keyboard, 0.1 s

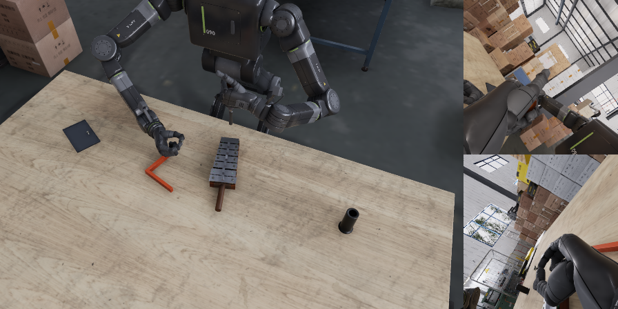R -156 944 824, 94 -20 -28, -28 4 -96, 0, tips 17 38 106, 19 52 108, 7 45 64, -10 42 57, -22 41 52. L -15 746 947, -37 -17 91, 92 10 39, 0, tips 69 -93 79, 22 -33 69, 5 -29 61, -12 -28 58, -29 -50 73. Base. Camera 1083, 1 77 64, 100 -1 0

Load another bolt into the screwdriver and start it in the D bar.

L> a1 r1 q1
